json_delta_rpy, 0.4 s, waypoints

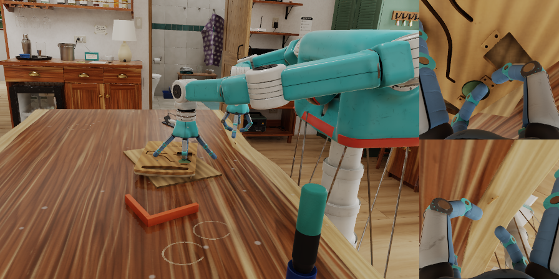R 309 -262 813, 0 0 -100, -96 30 0, 26, tips 0 -20 111, 96 0 109, 0 20 111, -90 0 114. L 519 -26 791, 0 -1 -100, -11 -99 1, 12, tips 0 14 111, 92 0 112, 0 -12 111, -92 0 112. Base. Camera 577 951 1166, -13 -94 -30, -99 12 5

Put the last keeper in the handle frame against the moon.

{"right": {"thumb": {"thumb_x": 0.0, "thumb_y": 0.1, "thumb_z": 0.0}, "index": {"index_x": 0.5, "index_y": 0.0, "index_z": -0.2}, "middle": {"middle_x": 0.0, "middle_y": 0.1, "middle_z": -0.1}, "ring": {"ring_x": -4.1, "ring_y": 0.0, "ring_z": -3.7}}, "left": {"position": {"x": 0.3, "y": 0.6, "z": 6.4}, "rotation": {"roll": 0.0, "pitch": 0.1, "yaw": 0.0}, "grip": 0.17, "thumb": {"thumb_x": 0.0, "thumb_y": 4.1, "thumb_z": 0.0}, "index": {"index_x": 2.9, "index_y": 0.0, "index_z": -2.4}, "middle": {"middle_x": 0.0, "middle_y": -6.0, "middle_z": 0.2}, "ring": {"ring_x": -3.0, "ring_y": 0.0, "ring_z": -3.0}}}
